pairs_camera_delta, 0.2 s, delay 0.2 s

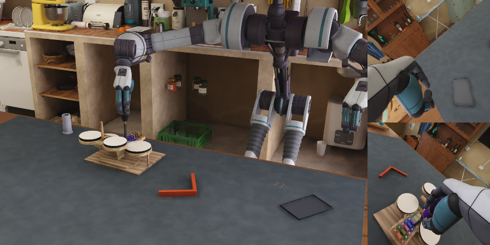R -235 -56 1732, -1 95 31, -11 31 -94, 24, tips 22 36 153, 34 80 154, 9 82 154. L 516 29 1327, 0 93 36, 59 -29 75, 0, tips 24 -44 134, 27 -72 135, 9 -54 93. Base. Camera 1547, 0 -93 -37

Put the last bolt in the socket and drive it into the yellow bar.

R: position x=+0 y=-3 z=-1 grip=-15 thumb thumb_x=+1 thumb_y=+25 thumb_z=-8 index index_x=-2 index_y=-9 index_z=-2 middle middle_x=-1 middle_y=-16 middle_z=-7 | L: position x=+0 y=+0 z=+0 thumb thumb_x=+0 thumb_y=+0 thumb_z=-1 index index_x=+0 index_y=+1 index_z=+0 middle middle_x=+0 middle_y=+0 middle_z=+0 | base forward=+0 left=+0 turn_left=+0.0
